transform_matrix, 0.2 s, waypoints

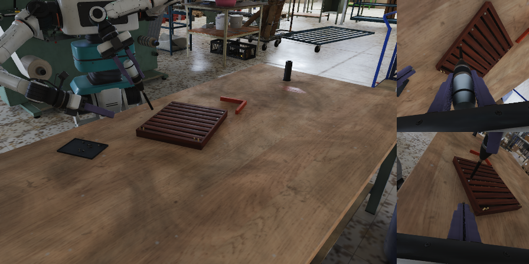R 461 -103 82, -1 86 -51, 93 20 32, 2. L 448 17 200, 41 33 -85, -2 93 36, 37. Base. Camera 1524 -322 559, -77 44 -47, 49 87 0
right matrix: -0.376 0.927 -0.013 0.461 0.472 0.203 0.858 -0.103 0.797 0.316 -0.514 0.082; gripper: 0.002
left matrix: -0.912 -0.015 0.411 0.448 0.135 0.933 0.335 0.017 -0.388 0.361 -0.848 0.200; gripper: 0.037
base: 0.000 0.000 0.000

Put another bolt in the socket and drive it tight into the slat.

right matrix: -0.228 0.974 -0.010 0.452 0.339 0.089 0.936 -0.076 0.913 0.210 -0.351 0.090; gripper: 0.000
left matrix: -0.917 -0.012 0.399 0.447 0.102 0.960 0.262 0.015 -0.386 0.281 -0.879 0.224; gripper: 0.000
